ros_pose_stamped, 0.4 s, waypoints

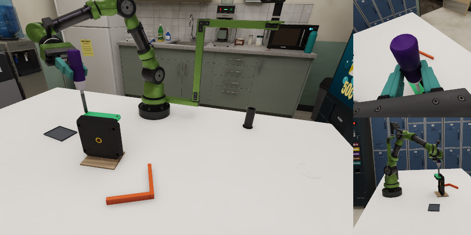R 382 -103 307, 31 83 -47, 94 -35 0, 35. Camera 877 353 468, -86 -22 -47, -26 96 3
pose: {position: {x: 0.3818, y: -0.1027, z: 0.3068}, orientation: {x: -0.703, y: -0.490, z: -0.423, w: 0.294}}
gripper: {position: 0.0354}

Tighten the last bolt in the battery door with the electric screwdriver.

pose: {position: {x: 0.3820, y: -0.1025, z: 0.3042}, orientation: {x: -0.702, y: -0.490, z: -0.425, w: 0.295}}
gripper: {position: 0.0254}
